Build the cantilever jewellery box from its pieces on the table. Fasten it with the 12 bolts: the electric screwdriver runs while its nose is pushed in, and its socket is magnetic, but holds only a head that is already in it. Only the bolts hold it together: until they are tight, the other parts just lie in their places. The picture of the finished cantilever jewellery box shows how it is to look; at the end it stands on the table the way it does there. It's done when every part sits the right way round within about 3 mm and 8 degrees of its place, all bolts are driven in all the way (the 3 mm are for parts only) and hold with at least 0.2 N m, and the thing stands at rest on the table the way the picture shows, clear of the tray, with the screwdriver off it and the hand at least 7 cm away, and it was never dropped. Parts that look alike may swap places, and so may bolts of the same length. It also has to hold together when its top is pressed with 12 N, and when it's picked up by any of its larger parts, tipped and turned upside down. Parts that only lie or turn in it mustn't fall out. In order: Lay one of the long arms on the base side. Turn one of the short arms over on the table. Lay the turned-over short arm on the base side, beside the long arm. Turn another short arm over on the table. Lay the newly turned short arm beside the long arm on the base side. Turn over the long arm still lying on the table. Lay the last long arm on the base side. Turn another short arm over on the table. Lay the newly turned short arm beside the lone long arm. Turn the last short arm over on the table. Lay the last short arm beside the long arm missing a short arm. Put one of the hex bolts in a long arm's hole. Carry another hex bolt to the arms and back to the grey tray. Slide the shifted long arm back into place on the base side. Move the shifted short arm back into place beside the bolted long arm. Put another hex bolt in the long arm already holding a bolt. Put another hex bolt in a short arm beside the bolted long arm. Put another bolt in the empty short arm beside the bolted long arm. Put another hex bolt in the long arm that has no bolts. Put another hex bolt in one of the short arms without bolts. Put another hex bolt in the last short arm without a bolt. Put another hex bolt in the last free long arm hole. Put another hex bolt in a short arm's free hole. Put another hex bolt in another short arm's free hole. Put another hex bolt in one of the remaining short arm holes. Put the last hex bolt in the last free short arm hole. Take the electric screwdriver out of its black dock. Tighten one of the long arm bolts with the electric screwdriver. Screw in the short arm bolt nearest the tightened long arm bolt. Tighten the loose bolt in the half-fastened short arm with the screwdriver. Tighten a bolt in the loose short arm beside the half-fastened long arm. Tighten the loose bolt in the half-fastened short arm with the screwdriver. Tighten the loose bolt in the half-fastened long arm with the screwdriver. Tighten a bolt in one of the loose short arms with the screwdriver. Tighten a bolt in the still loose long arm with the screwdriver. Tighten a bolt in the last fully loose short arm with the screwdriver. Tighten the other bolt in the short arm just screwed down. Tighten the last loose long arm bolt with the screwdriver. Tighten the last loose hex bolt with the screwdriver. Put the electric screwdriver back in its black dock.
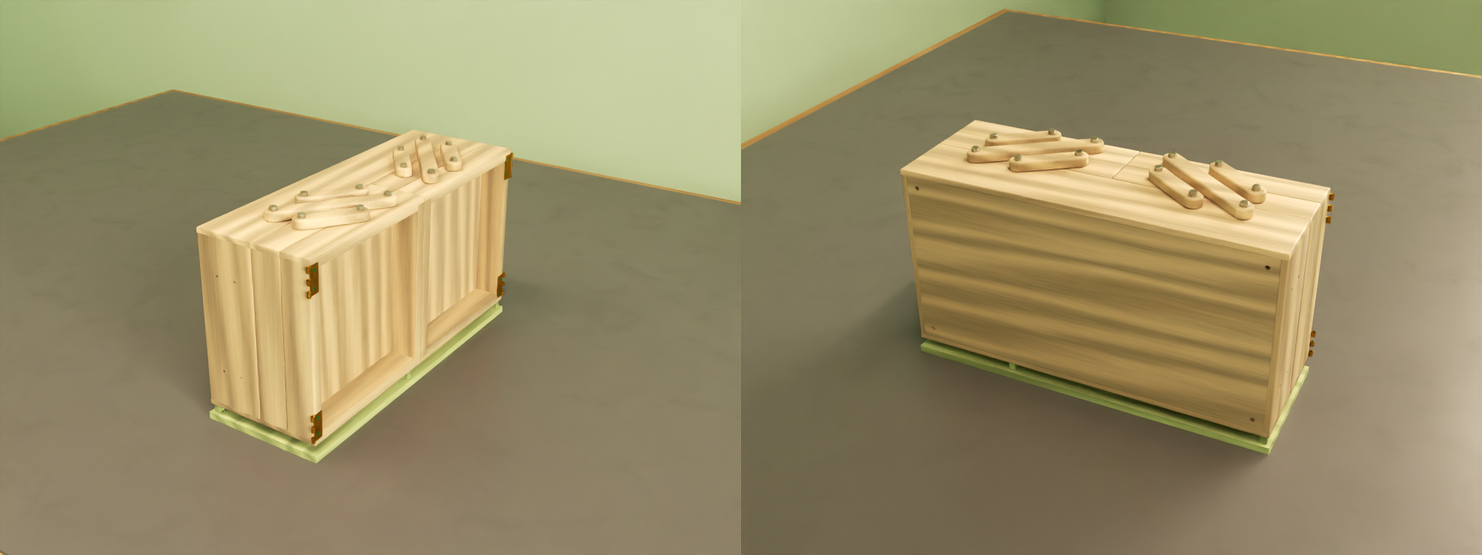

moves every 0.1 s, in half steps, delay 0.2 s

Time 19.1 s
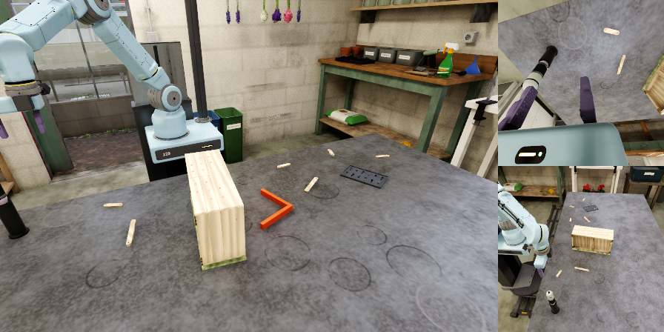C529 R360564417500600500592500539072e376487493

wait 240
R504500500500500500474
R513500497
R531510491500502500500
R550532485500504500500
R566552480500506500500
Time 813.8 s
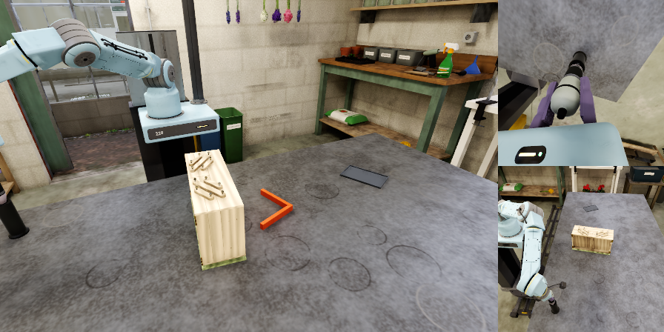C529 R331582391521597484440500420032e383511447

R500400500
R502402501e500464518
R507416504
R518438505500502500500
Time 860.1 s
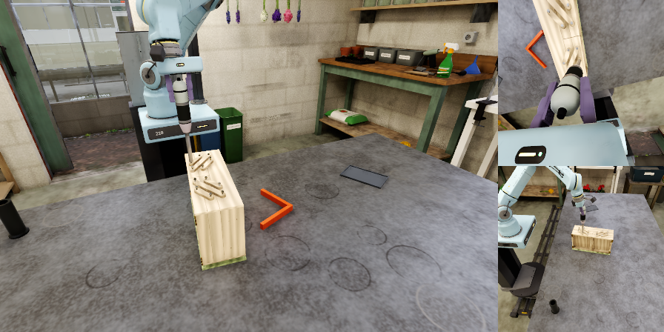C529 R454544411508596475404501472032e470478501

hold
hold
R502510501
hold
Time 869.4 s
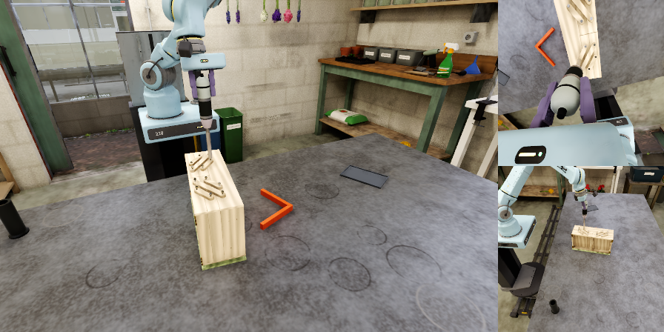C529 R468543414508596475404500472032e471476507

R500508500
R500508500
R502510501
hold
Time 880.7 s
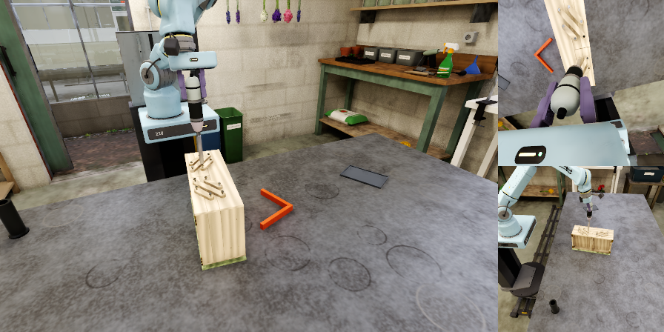C529 R464541404507597475404500472032e467478497

R500504500
R500504500
R500508500
R500510500
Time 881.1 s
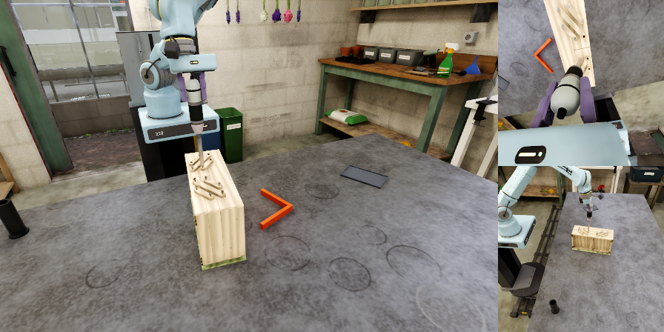C529 R464542403508597475404500472032e467478496

hold
R500508500
R502510501
hold
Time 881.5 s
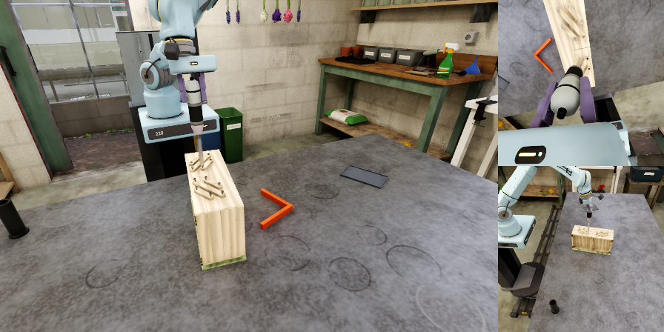C529 R463543404508597475404500472032e467478496

R500510500
hold
hold
R500508500
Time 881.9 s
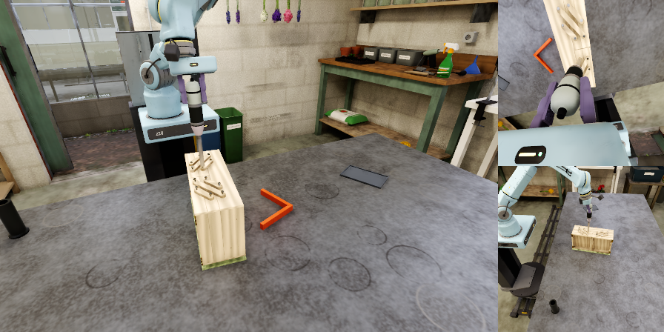C529 R463544404508596475404501472032e467478496

R500510500
R502510501
hold
R503510499
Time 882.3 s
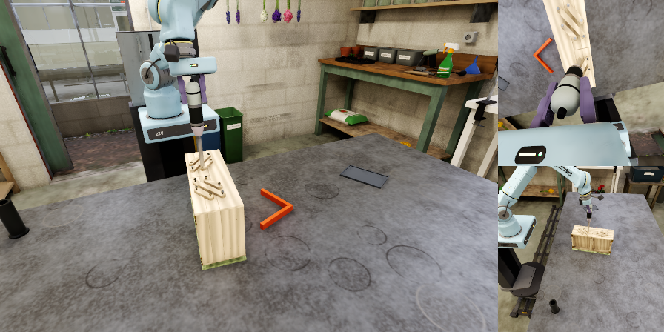C529 R463544404508596475404501472032e467478496

R501510498
hold
R500510500
hold
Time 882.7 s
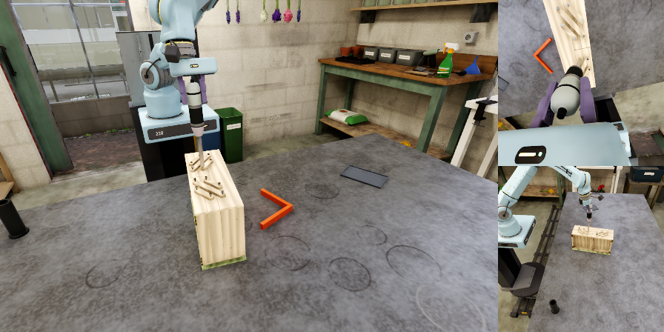C529 R463544404508596475404501472032e467479496

hold
R503512499
hold
hold
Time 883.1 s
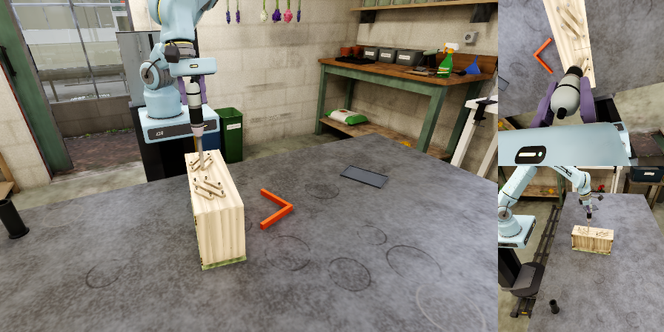C529 R463544404508596475404501472032e467478496

hold
R500510500
hold
hold
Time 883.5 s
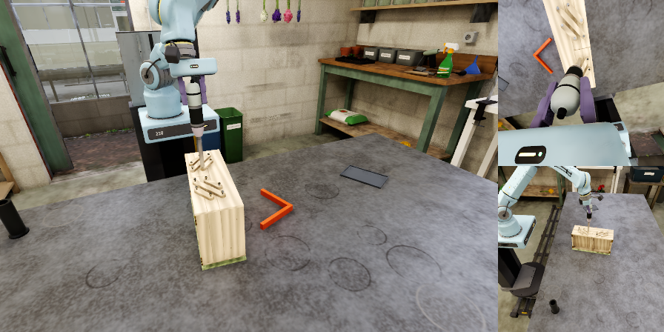C529 R463544404508596475404501472032e467479496

hold
R501512498
hold
hold
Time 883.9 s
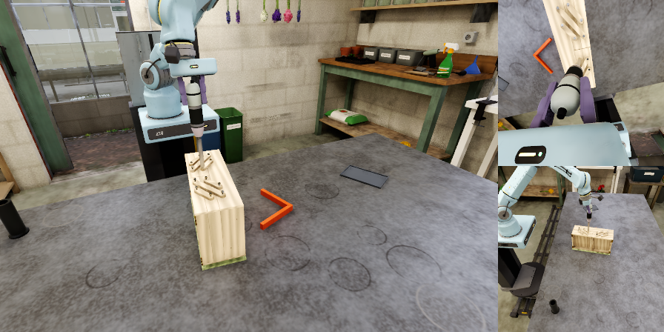C529 R463544404508596475404501472032e467479496

hold
R502510501
hold
hold
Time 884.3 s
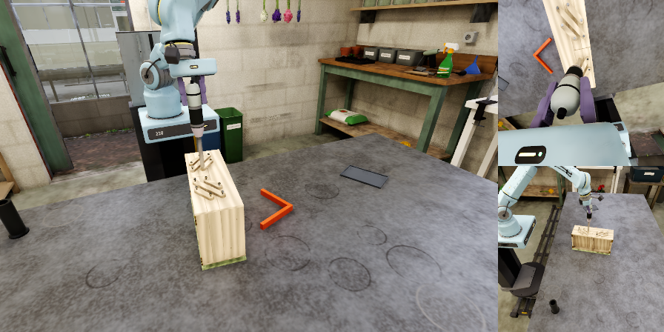C529 R463545404508596475404501472032e467479496

R500512500
hold
hold
hold
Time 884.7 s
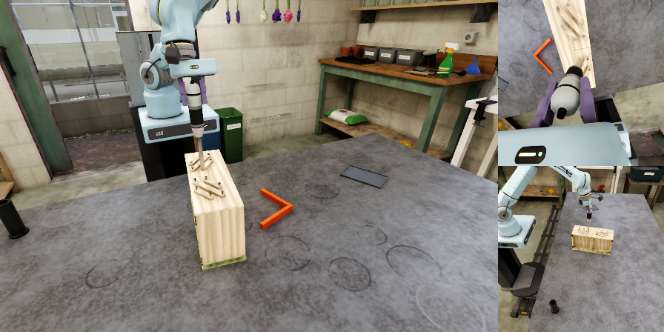C529 R463545404508596475404501472032e467479496

hold
hold
hold
hold
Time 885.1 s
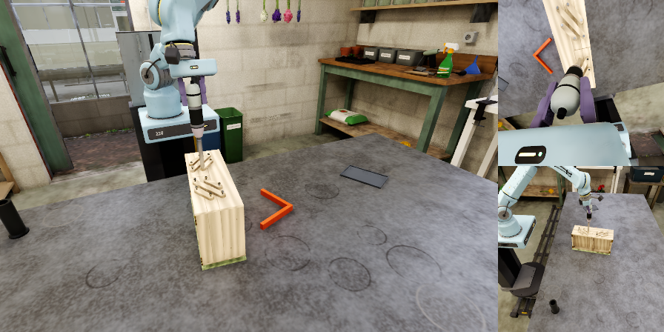C529 R463545404508596475404501472032e467479496

R501512498
hold
hold
hold
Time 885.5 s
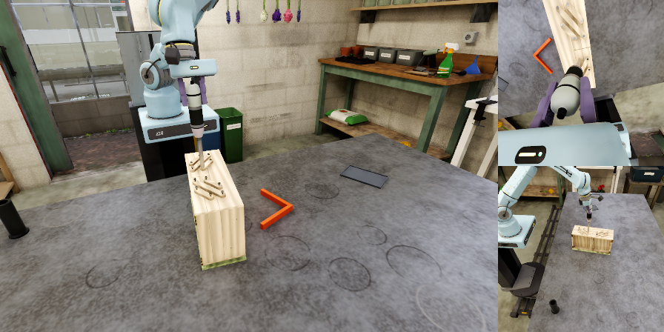C529 R463545404508596475404501472032e467479496

hold
hold
hold
hold
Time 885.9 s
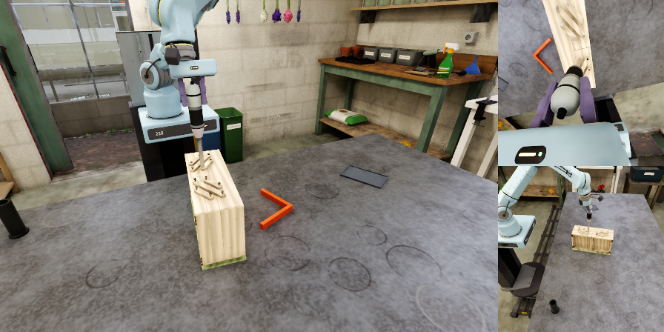C529 R463545404508596475404501472032e467479496

hold
R500512500
hold
hold
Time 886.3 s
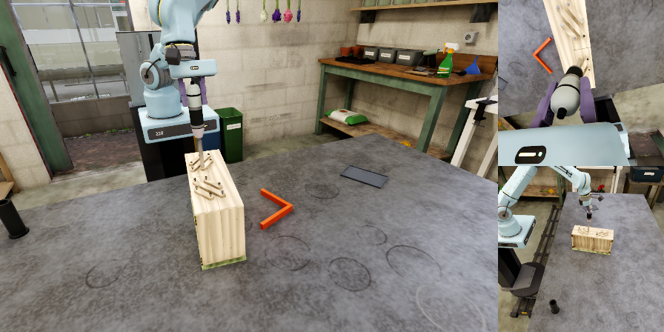C529 R463545404508596475404501471032e467479496

hold
Re484490496
hold
hold
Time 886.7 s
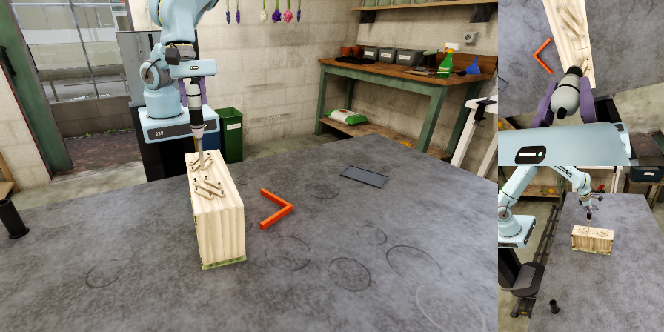C529 R464545404508596475404500472032e466478496

hold
hold
hold
hold
hold
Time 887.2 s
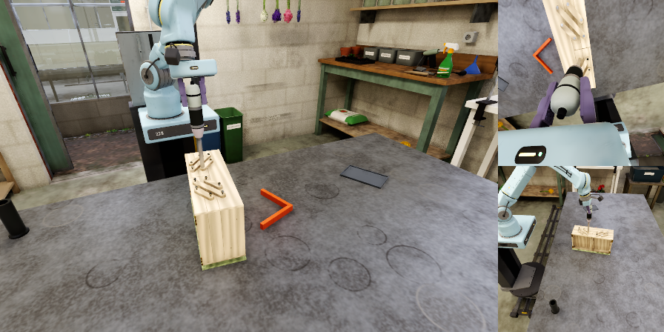C529 R463545404508596475404501472032e465477496

hold
R503508499
R503500499
R500490500
R500482500
R496478498
R483478498
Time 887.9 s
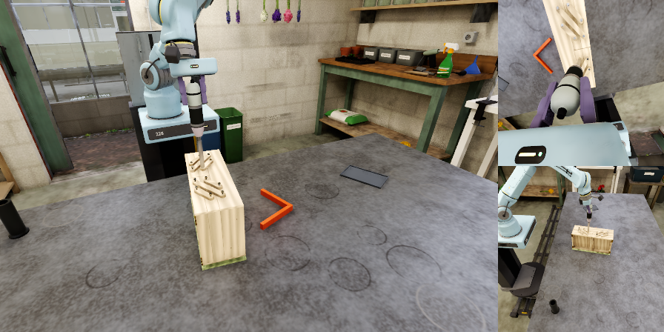C529 R464544404508597475404500472032e465477496

R473488495
R473494495
R479498496
R486498497
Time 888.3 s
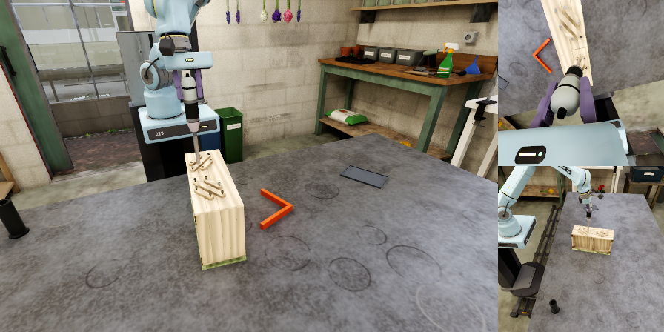C529 R459541403507597475404500472032e462475495

R492500498
R496500500
hold
hold
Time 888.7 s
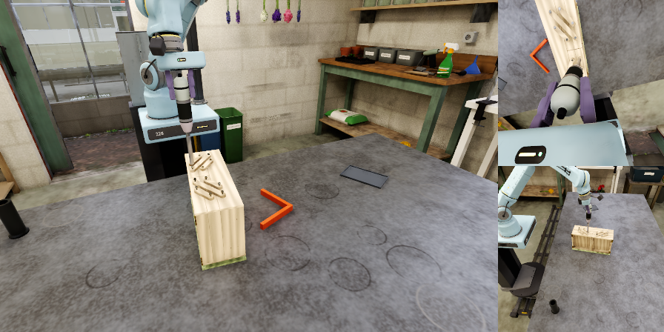C529 R457541402507597475404500472032e461475495

hold
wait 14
R500504500
R500508500
R500508500
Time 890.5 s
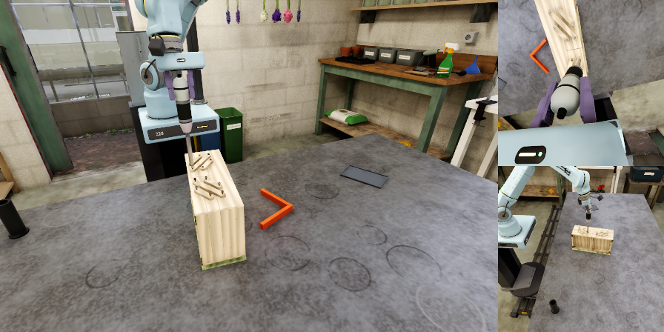C529 R457542402507597475404500472032e461475494

R500504500
R500506500
R500508500
R500508500
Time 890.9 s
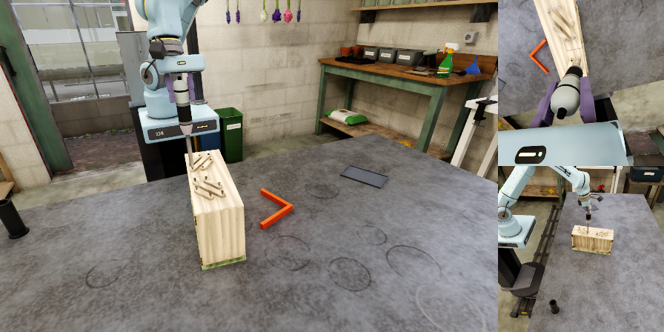C529 R457542402508596475404500472032e461475494

R500508500
R500510500
hold
R498508499
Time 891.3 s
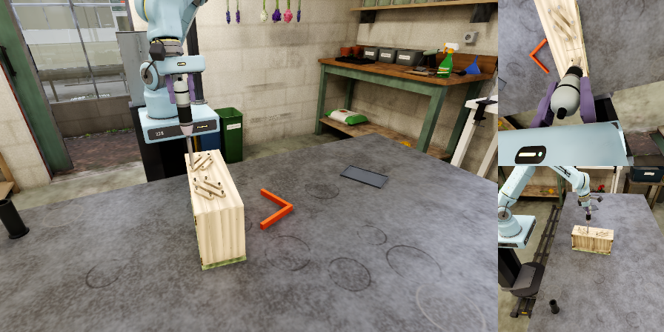C529 R457543402509596475404501472032e461475494

R498510499
hold
R502510501
R500510500
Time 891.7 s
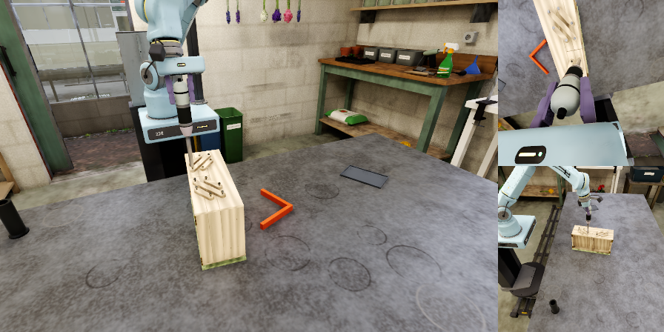C529 R457543402508596475404500472032e462475494

hold
R500510500
R502510501
R502510501
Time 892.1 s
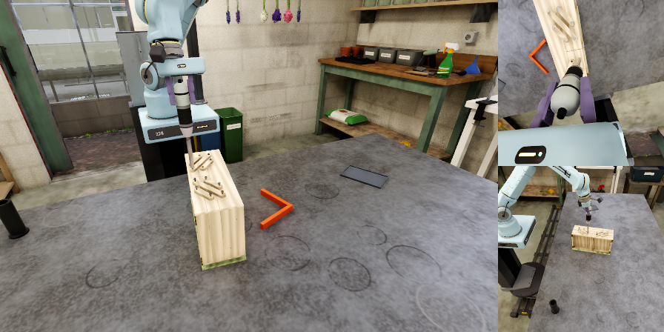C529 R457544402508596475404500472032e462476494

hold
R500512500
hold
hold
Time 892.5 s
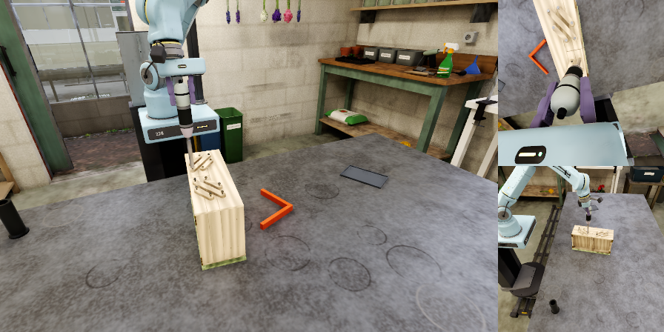C529 R457544402508596474404500471032e462476494

hold
hold
hold
R500512500
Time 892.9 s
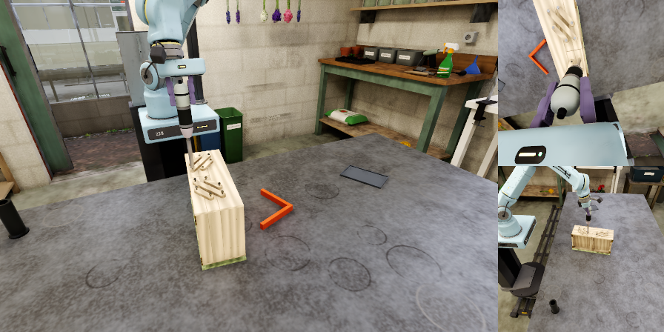C529 R457544402508596474404500472032e462476494

hold
hold
hold
hold
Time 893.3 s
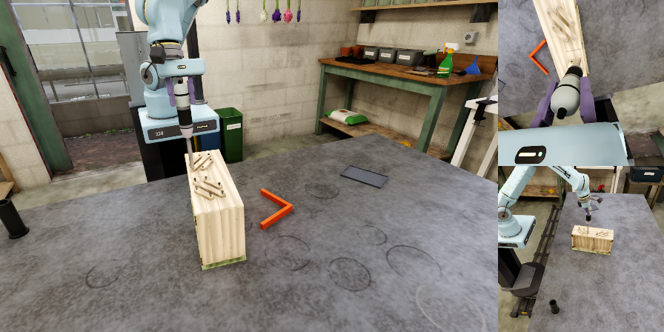C529 R457544402508596474404501472032e462476494

hold
R503512499
hold
hold
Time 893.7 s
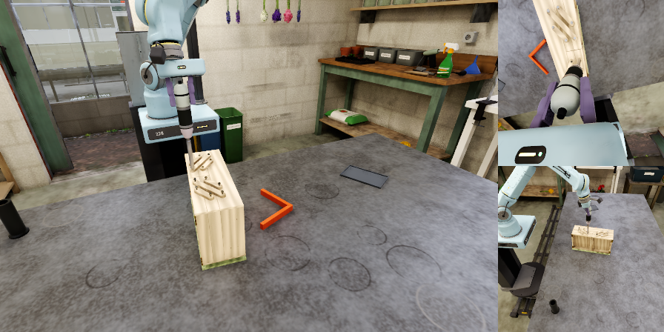C529 R457544402508596475404500472032e462476494

hold
R500512500
hold
hold
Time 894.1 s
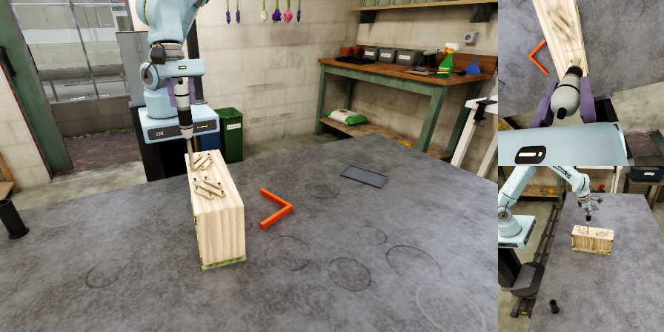C529 R457545402508596475404500471032e462476494

hold
hold
hold
hold
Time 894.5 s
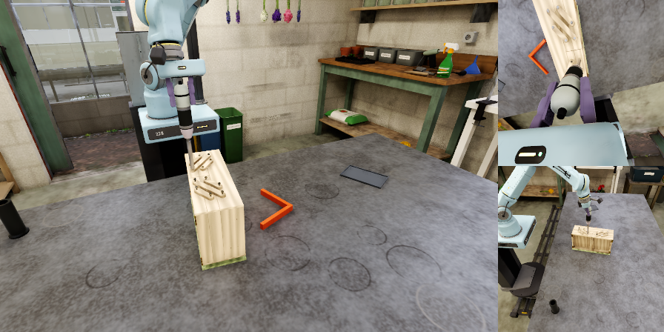C529 R457545402508596475404500472032e462476494

R500512500
hold
hold
R503512499
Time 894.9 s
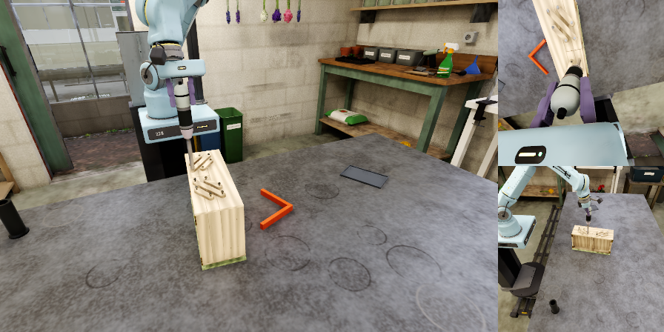C529 R457545402508596474404501472032e462476494

hold
hold
hold
R500512500
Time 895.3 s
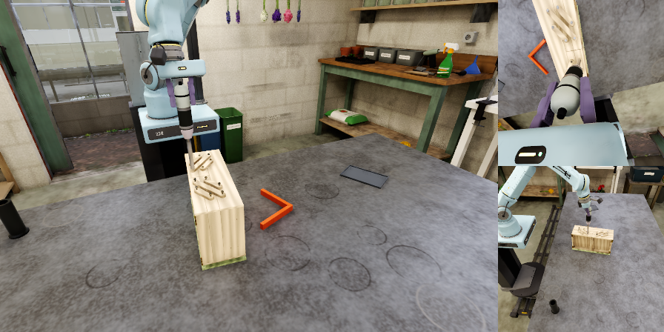C529 R457545402508596475404500472032e462476494

hold
hold
hold
hold
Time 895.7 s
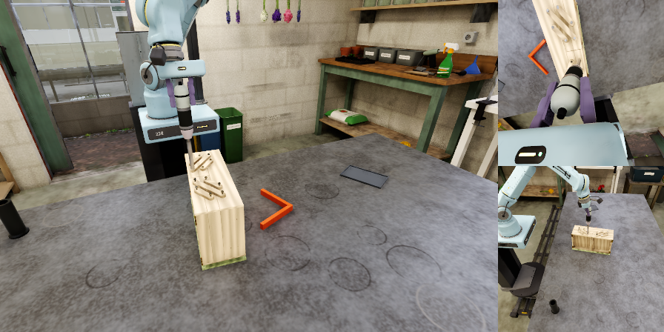C529 R457545402508596475404500472032e462476494

hold
hold
hold
hold
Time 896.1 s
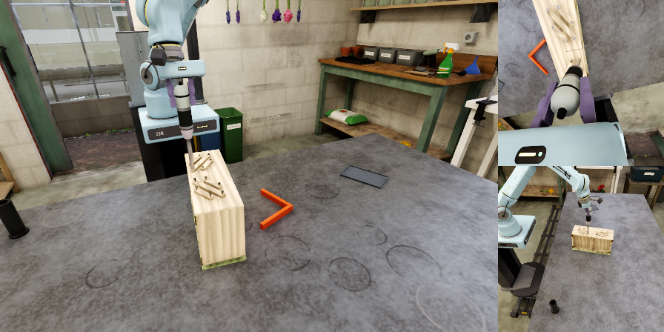C529 R457545402508596475404500471032e462476494

hold
Re496498495
hold
hold
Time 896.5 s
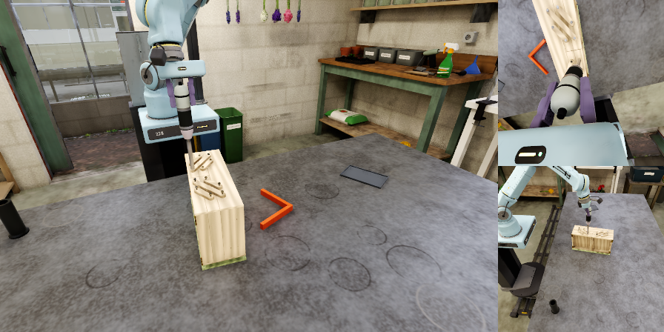C529 R457545402508596475404500472032e461475494

hold
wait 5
R500502500
R500490500
R501482498
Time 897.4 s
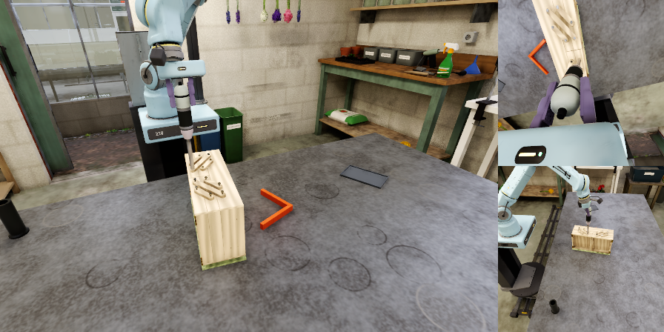C529 R457545402508596475404501472032e461475493

R502476496
R513476484
R527488469
R540500457
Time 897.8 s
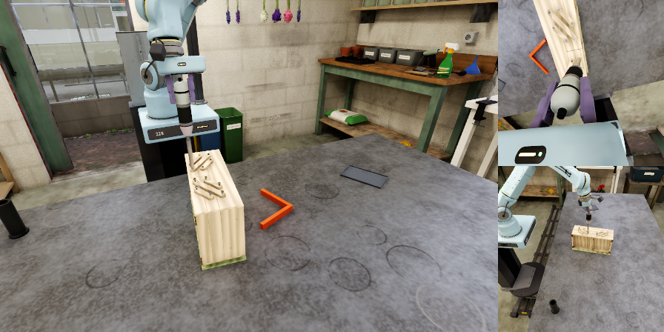C529 R457541401507597475404500472032e461475493

R540500453
R532498460
R522498471
R514498482
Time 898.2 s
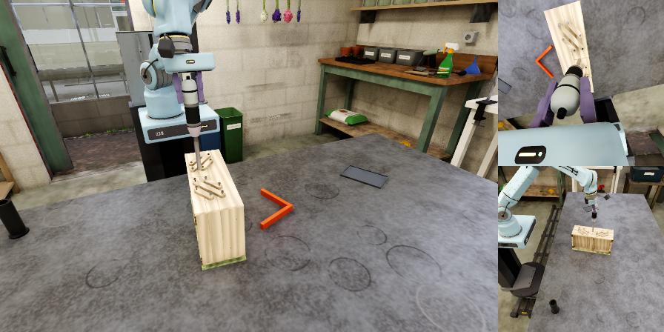C529 R465540392507597475404500472032e463483485

R507498490
R505498494
hold
hold
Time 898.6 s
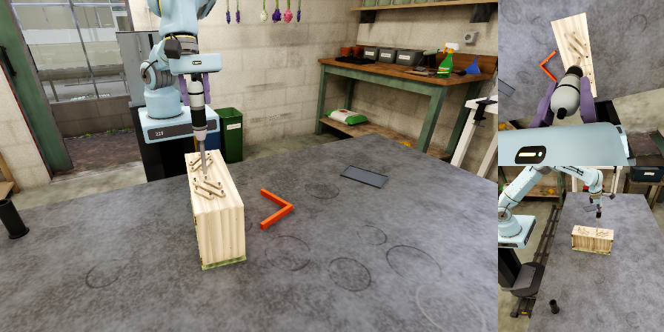C529 R468541388507597475404500472032e463485483

hold
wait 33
R504498497
R512498490
R521500481
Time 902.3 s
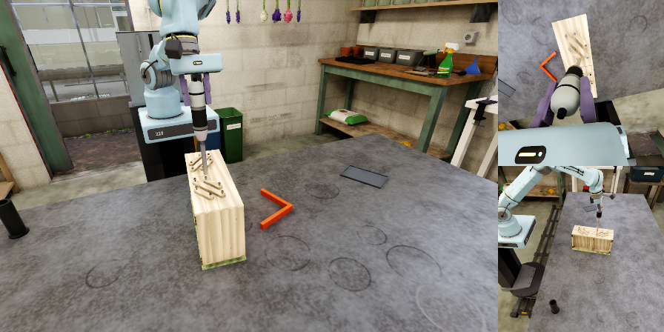C529 R469540388508597475404500472032e463485482

R529500474
R530498473
R524498479
R516496486
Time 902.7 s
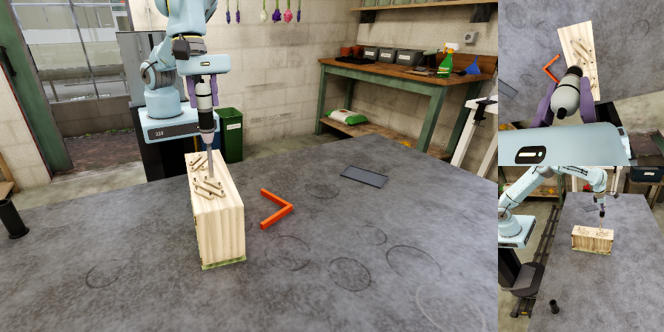C529 R474541383507597475404500472032e463491477

R511498492
R506498496
R503498499
hold
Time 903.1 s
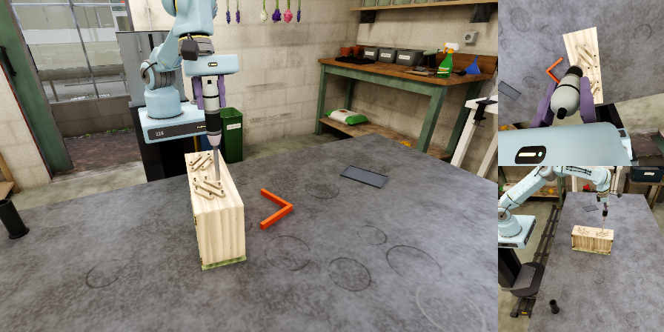C529 R477541381507597475404500472032e463493475

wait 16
R500500500
R500506500
R500508500
R500508500
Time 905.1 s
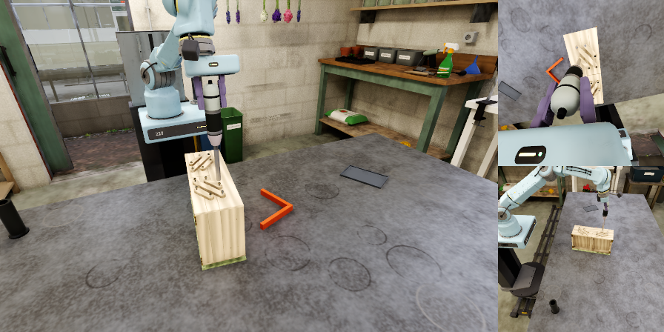C529 R477541381508597475404500472032e463493475

R499506502
R499506502
R502508501
R502510501
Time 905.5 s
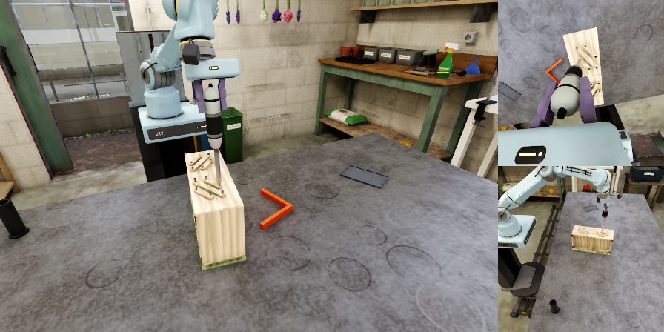C529 R477542381508596474404500472032e464493475

R502510501
R500510500
R501512498
hold
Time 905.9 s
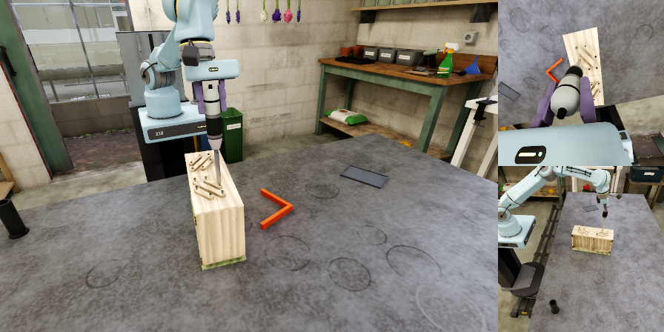C529 R477543381508596474404500472032e464493475

R501510498
R500510500
hold
R503510499
